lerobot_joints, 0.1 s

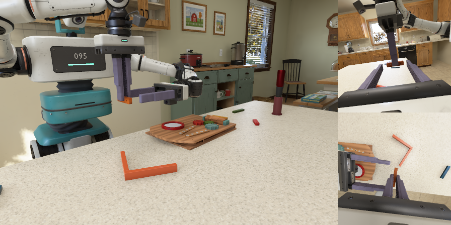R joints 112 8 -93 73 -69 97 66, 478 1 179, 0 0 -100, 0 -100 0, 10. L joints 67 52 -78 94 -10 49 -97, 480 35 174, 0 -100 0, -100 0 0, 85. Torso joints 218. Base. Camera 1036 -296 283, -74 62 -25, 64 76 -2
{"right_j1.pos": 111.6, "right_j2.pos": 7.6, "right_j3.pos": -92.6, "right_j4.pos": 72.5, "right_j5.pos": -69.4, "right_j6.pos": 96.6, "right_j7.pos": 65.7, "right_grip.pos": 8, "left_j1.pos": 67.2, "left_j2.pos": 52.2, "left_j3.pos": -78.0, "left_j4.pos": 93.9, "left_j5.pos": -9.7, "left_j6.pos": 49.3, "left_j7.pos": -96.7, "left_grip.pos": 67, "t1.pos": 217.9, "forward.pos": 0.0, "left.pos": 0.0, "turn_left.pos": 0.0}

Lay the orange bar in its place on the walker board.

{"right_j1.pos": 111.6, "right_j2.pos": 7.7, "right_j3.pos": -92.6, "right_j4.pos": 72.5, "right_j5.pos": -69.4, "right_j6.pos": 96.6, "right_j7.pos": 65.6, "right_grip.pos": 0, "left_j1.pos": 67.3, "left_j2.pos": 50.8, "left_j3.pos": -78.1, "left_j4.pos": 93.7, "left_j5.pos": -10.2, "left_j6.pos": 48.6, "left_j7.pos": -96.5, "left_grip.pos": 62, "t1.pos": 217.9, "forward.pos": 0.0, "left.pos": 0.0, "turn_left.pos": 0.0}
